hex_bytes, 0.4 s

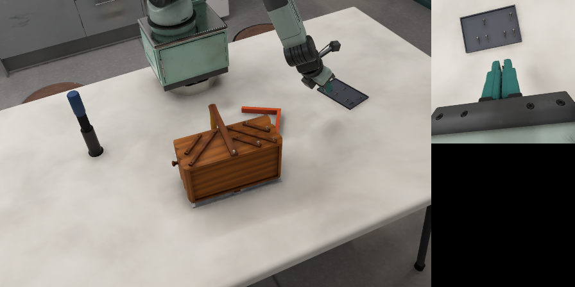R 289 818 1048, 47 82 31, 58 -3 -82, 6. Camera 920, -5 70 71, 100 8 0

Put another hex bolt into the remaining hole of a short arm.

5A187042586B53C6DDFF8
